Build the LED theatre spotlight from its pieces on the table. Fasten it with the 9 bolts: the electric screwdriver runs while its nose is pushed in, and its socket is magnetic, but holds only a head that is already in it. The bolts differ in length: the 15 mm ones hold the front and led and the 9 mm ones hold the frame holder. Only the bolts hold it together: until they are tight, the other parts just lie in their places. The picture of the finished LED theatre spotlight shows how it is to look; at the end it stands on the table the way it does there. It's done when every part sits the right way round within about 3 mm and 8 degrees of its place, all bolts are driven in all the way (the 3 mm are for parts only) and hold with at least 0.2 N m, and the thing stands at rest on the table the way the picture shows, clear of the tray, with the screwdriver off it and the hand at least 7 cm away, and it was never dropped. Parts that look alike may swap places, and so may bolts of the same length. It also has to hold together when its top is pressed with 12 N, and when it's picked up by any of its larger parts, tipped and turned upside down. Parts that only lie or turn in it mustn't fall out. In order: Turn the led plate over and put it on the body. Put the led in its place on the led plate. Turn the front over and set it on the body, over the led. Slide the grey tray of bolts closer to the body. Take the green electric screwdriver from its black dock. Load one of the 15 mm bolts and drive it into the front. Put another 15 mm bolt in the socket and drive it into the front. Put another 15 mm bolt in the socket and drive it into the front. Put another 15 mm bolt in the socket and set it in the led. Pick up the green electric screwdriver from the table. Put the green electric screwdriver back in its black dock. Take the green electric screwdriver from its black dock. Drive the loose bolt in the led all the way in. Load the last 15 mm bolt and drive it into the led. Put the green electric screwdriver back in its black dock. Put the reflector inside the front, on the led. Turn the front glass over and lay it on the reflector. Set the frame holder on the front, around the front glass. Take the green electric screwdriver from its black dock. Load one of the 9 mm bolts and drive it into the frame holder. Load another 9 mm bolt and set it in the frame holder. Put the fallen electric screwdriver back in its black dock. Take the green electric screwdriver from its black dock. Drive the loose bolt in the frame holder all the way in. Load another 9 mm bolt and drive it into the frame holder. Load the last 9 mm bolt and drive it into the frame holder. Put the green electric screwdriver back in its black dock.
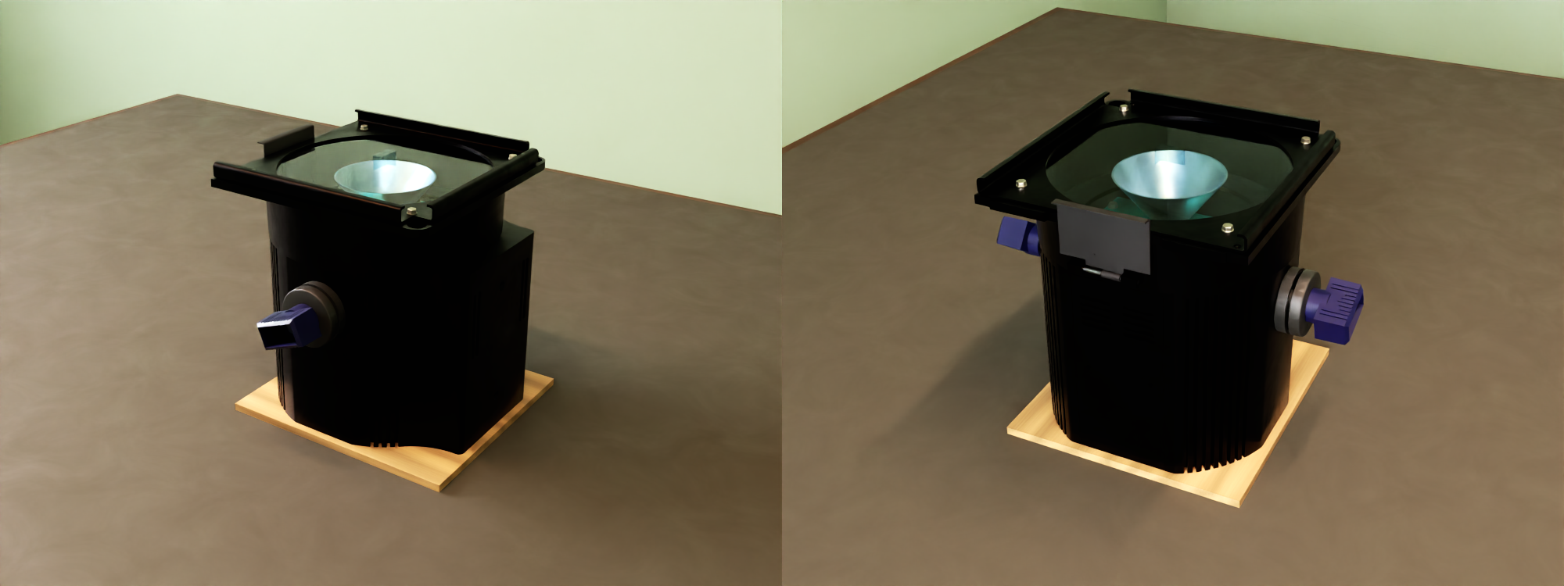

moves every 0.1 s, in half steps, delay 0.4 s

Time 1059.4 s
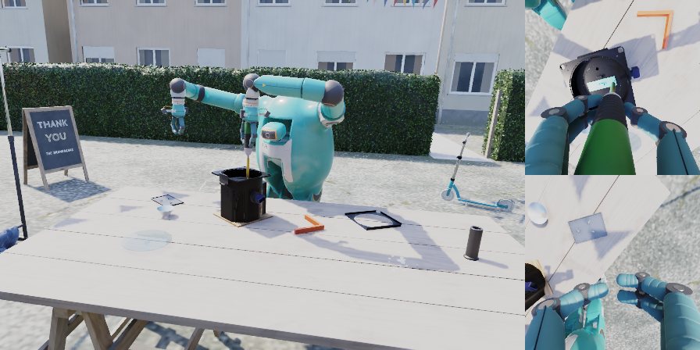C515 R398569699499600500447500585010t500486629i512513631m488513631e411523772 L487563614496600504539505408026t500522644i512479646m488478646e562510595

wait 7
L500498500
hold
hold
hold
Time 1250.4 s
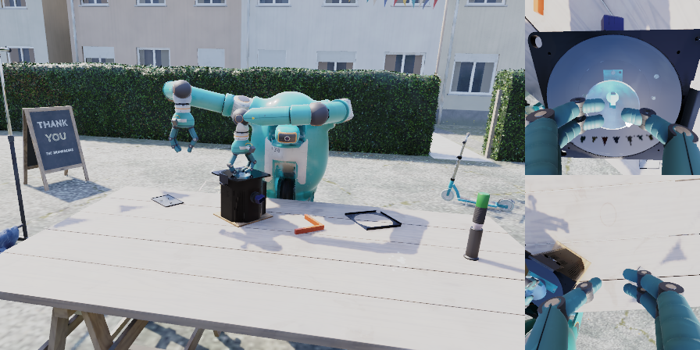C515 R421570617501600500402501518029t500476645i512523647m488523647e396518688 L479596624501600503421503439020t500519630i512482631m488482631e553531613

L500540500t500499499
L498536499e498514499
L497522500
hold
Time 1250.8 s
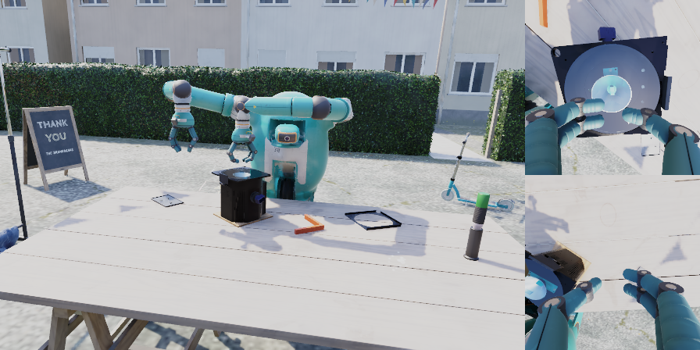C515 R421570617501600500402501518029t500476645i512523647m488523647e396517688 L480584623499600501416500446021t500520630i512482631m488482631e554525612

L500502500
hold
hold
hold
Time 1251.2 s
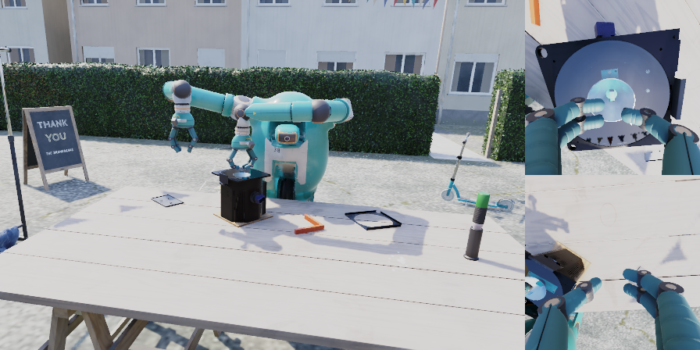C515 R421570617501600500402501518029t500476645i512523647m488523647e396518688 L479591623499600502415500447020t500519629i512482631m488482631e554528612

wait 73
L500506500500492500500
L500512500498480499500
L500516503498480499500
L500518503500488500500
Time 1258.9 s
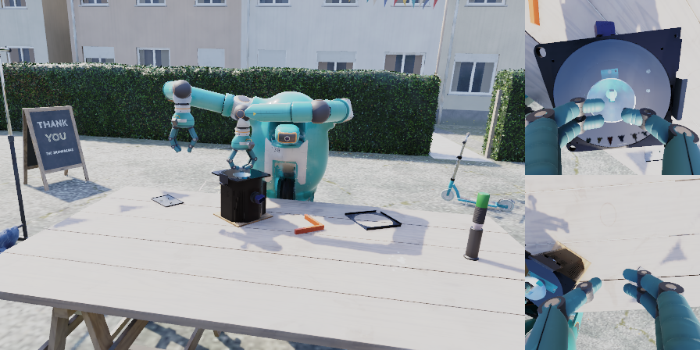C515 R421570617501600500402501518029t500476645i512523647m488523647e396518688 L479592623499600502415500447020t500519629i512482631m488482631e554529612

L499516502
L500512500
L500508500
hold
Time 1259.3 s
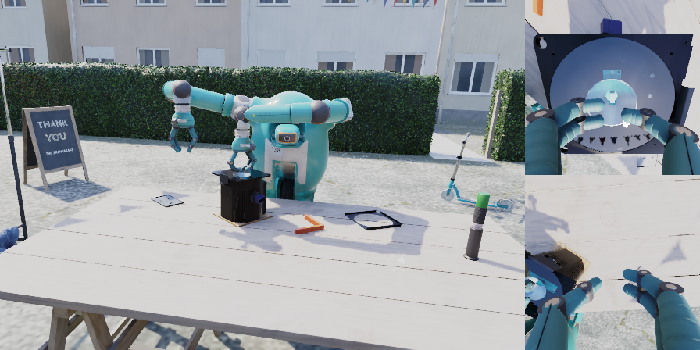C515 R421570617501600500402501518029t500476645i512523647m488523647e396518688 L479594624499600501422500438020t500519629i512482631m488482631e554529612

Lt500495500i500504500m500505500
hold
Li500504500
Lt500497501i500504501m500505501
Lt500497501i500504501
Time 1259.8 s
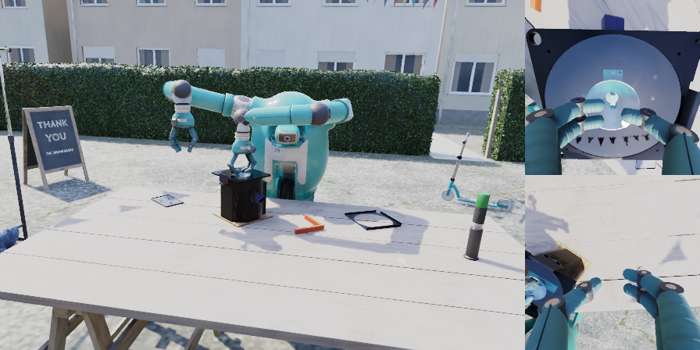C515 R421570617501600500402501518029t500476645i512523647m488523647e396518688 L479596624499600501422500437020t500519629i512483630m488482630e553531612

Li500504500m500505500
Lt500496500i500505500m500505500
Lt500499500i500500501m500501500
Lt500499499i500501499m500502499
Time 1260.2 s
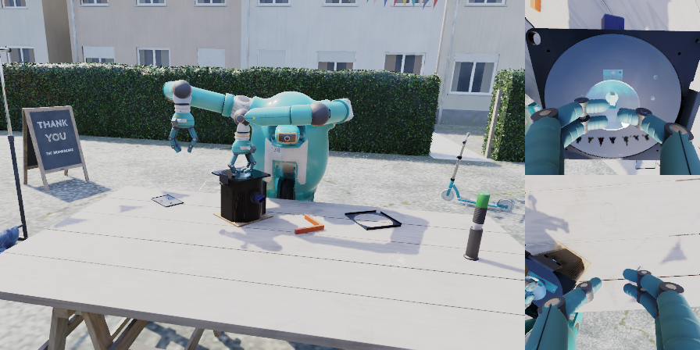C515 R421570617501600500402501518029t500476645i512523647m488523647e396518688 L479596624499600501422500437010t500514629i512487630m488488630e553531612

Lt500496497i500503498m500504498
Lt500494496i500505497m500506497
hold
Lt500494497i500505498m500507497
Li500505498
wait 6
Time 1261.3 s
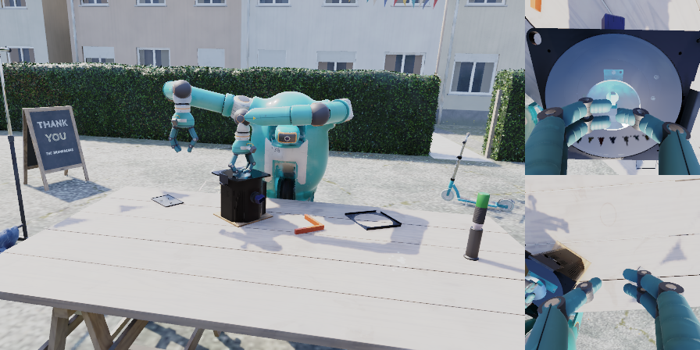C515 R421570617501600500402501518029t500476645i512523647m488523647e396518688 L479596624499600501422500437003t500511629i512491630m488491630e553531612

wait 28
L501500498
L501492498
L501480498
L501452498498498499500t500493496i500505497m500507496
L500432500498494499500i500506497
L499462502500494500500m500507496
L499512504
L500538503e498514499
L500536500
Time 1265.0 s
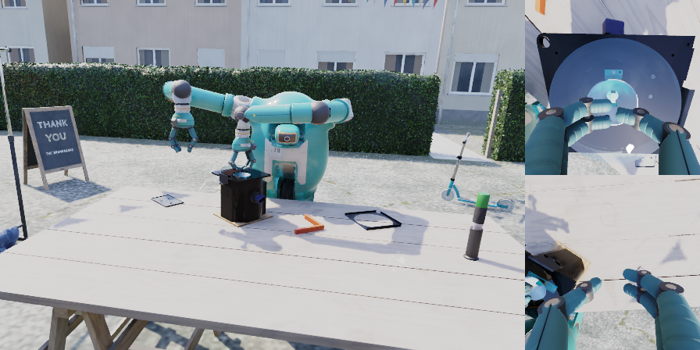C515 R421570617501600500402501518029t500476645i512523647m488523647e396518688 L480592624500600501423500437003t500511629i512491630m488492631e554528612

L498520499
hold
L500500500
hold
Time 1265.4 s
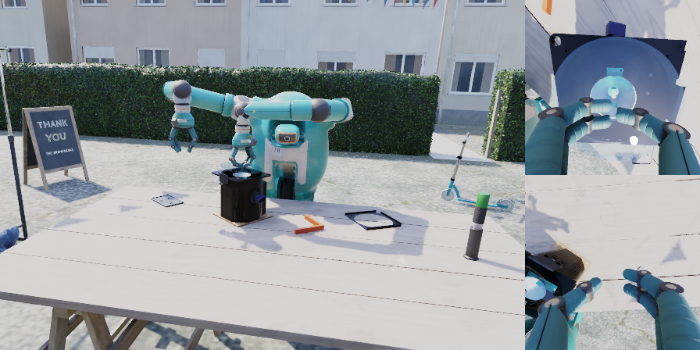C515 R421570617501600500402501518029t500476645i512523647m488523647e396518688 L480591624500600501424500435003t500511629i512491630m488492631e554528612

hold
hold
hold
hold
hold
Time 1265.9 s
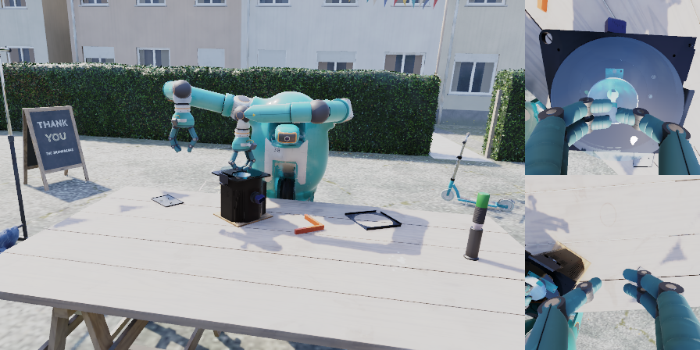C515 R421570617501600500402501518029t500476645i512523647m488523647e396518688 L479593624500600501424500435003t500511629i512491630m488492631e553529612

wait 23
L500500500498498499500
L500500500497498493500
L498502499496500488500
L497506500498500489500
L497506500498500496500
L500506500
hold
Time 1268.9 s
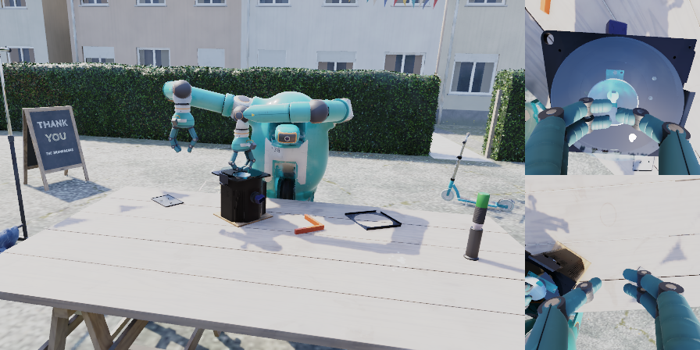C515 R421570617501600500402501518029t500476645i512523647m488523647e396518688 L480594624503600500425502434003t500511629i512491630m488492631e552529613

L503502500
L503502502501500498500
L502504501
L500504500502500497500
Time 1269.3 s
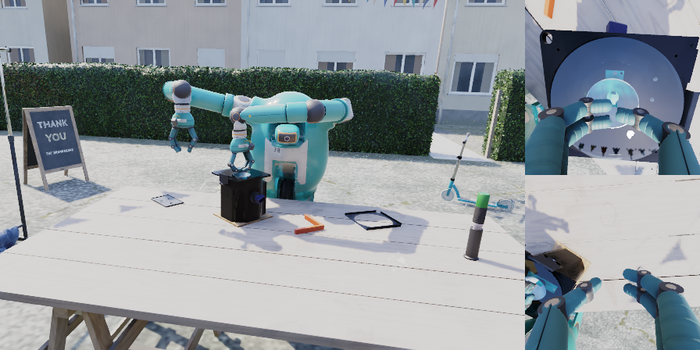C515 R421570617501600500402501518029t500476645i512523647m488523647e396518688 L479595624506600498425503434003t500511629i512491630m488492631e549529615

L499504502502500497500
L499504502502500497500
hold
hold
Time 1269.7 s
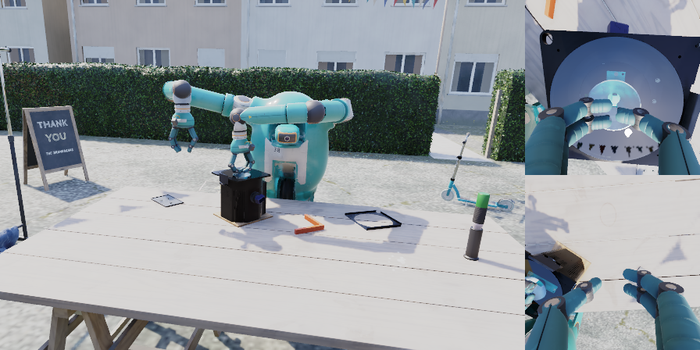C515 R421570617501600500402501518029t500476645i512523647m488523647e396518688 L480596624507600499425505434002t500511629i512492630m488492631e549529614

hold
hold
hold
hold
hold
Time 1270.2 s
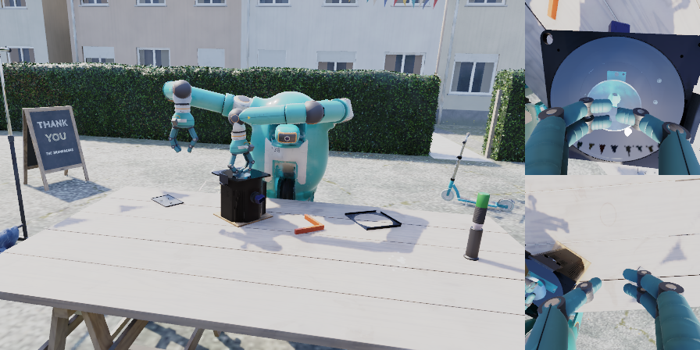C515 R421570617501600500402501518029t500476645i512523647m488523647e396518688 L480596624509600500425507434002t500511629i512492630m488492630e548530615

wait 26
Lt500493497
Lt500497498i500503498m500503498
Lt500501500i500500501m500500501
Lt500502500i500498500m500498500
Lt500503500i500497500m500497500
Lt500504500i500496500m500495500
Li500496500
Lt500504501m500496500
Lt500504501m500497500
hold
Lt500503502
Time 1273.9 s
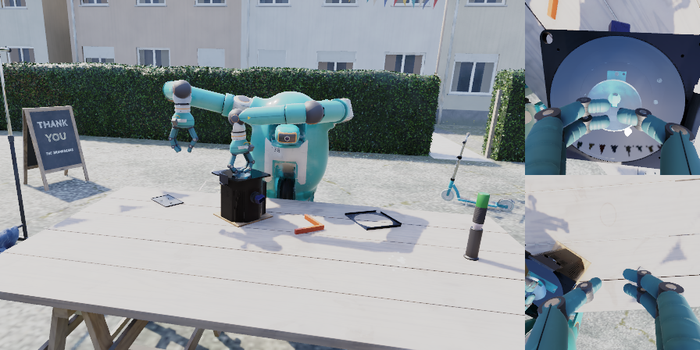C515 R421570617501600500402501518029t500476645i512523647m488523647e396518688 L480596624509600500425507434009t500514628i512488631m488489630e548530615

Lt500506502i500496500m500496500
Lt500507502
hold
Lt500505503
Lt500504503
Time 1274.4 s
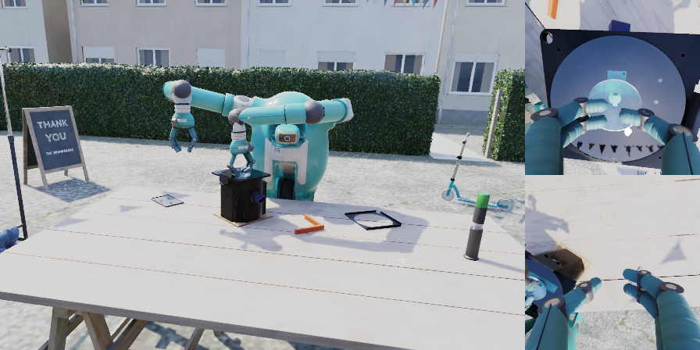C515 R421570617501600500402501518029t500476645i512523647m488523647e396518688 L480596624509600500425507434014t500517628i512486631m488486630e548530615

hold
hold
Lt500503503
hold
hold
Lt500503503
Lt500502503
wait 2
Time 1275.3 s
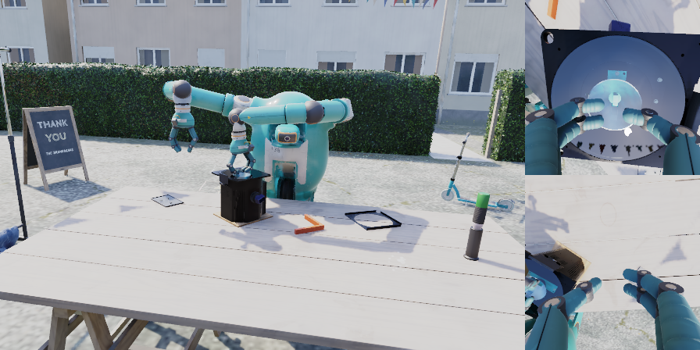C515 R421570617501600500402501518029t500476645i512523647m488523647e396518688 L480596624509600500425507434022t500521629i512482631m488482630e548530615

hold
hold
hold
hold
hold
hold
hold
Lt500502502
hold
hold
hold
hold
hold
hold
hold
hold
hold
hold
hold
hold
hold
hold
hold
hold
hold
hold
hold
hold
Lt500501502
hold
hold
hold
hold
hold
Lt500502501
hold
hold
hold
hold
hold
Lt500502502
hold
hold
hold
hold
hold
hold
hold
hold
hold
hold
hold
hold
hold
hold
hold
hold
hold
hold
hold
hold
Lt500501502
hold
hold
hold
hold
Lt500502502
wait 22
Lt500503502
hold
hold
hold
hold
hold
Lt500502502
hold
hold
hold
hold
hold
hold
hold
hold
hold
hold
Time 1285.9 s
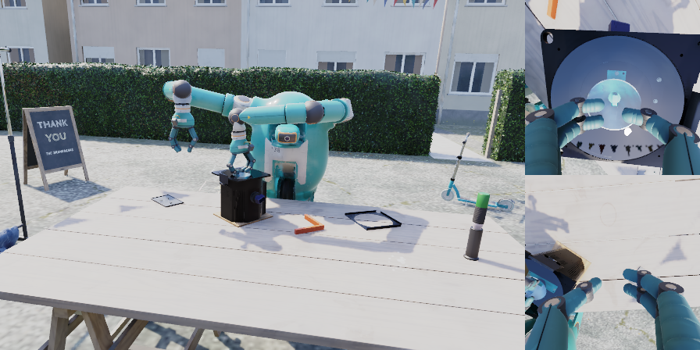C515 R421570617501600500402501518029t500476645i512523647m488523647e396518688 L480596624509600500425507434021t500520630i512482631m488482630e548530615

hold
hold
Lt500502501
hold
hold
hold
hold
Lt500501502
hold
hold
hold
hold
hold
hold
hold
hold
hold
hold
Lt500502502
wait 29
Lt500502503
hold
hold
Lt500502502
hold
hold
hold
hold
hold
hold
hold
Lt500503501
hold
hold
hold
Lt500502502
hold
hold
hold
hold
hold
hold
hold
hold
hold
hold
hold
Lt500501502
hold
hold
hold
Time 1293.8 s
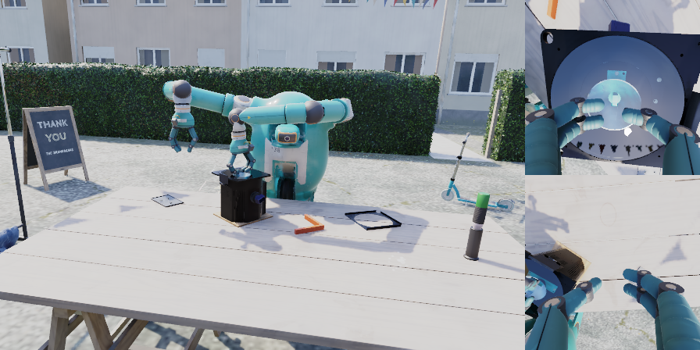C515 R421570617501600500402501518029t500476645i512523647m488523647e396518688 L479596624509600500425507434021t500520629i512482631m488482630e548530615

hold
Lt500502502
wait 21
L500498500t500505502i500498500m500498500
L501484498501498498500
L502460497500478500500t500505501
L505434493494442501500t500499499
L523436484492414501500t500497498e527454489
L552464468493402503500
